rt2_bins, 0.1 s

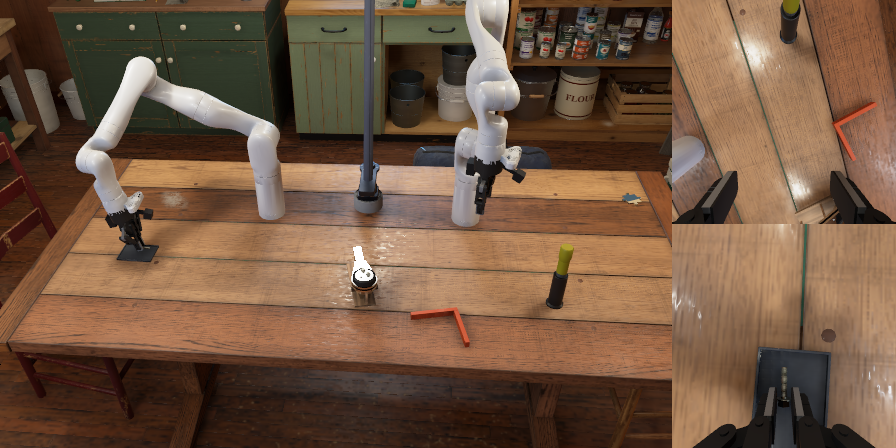R 302 -717 802, -2 21 -98, 100 5 -1, 13. L 369 341 1051, 0 0 -100, 96 -29 0, 81. Camera 1814 136 2060, -79 -11 -60, -11 99 -4

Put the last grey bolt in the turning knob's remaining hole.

0 131 138 133 132 133 118 234 128 128 128 128 128 128 14
